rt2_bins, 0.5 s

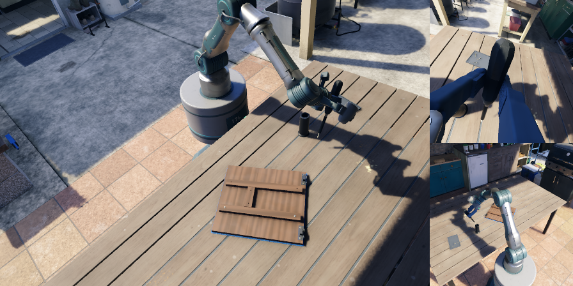R 627 80 961, 8 78 -62, 99 -10 0, 29. Base. Camera 1053 -800 1770, -57 40 -72, 69 71 -15

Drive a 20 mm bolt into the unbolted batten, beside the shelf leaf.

0 147 41 130 156 126 93 255 128 128 128
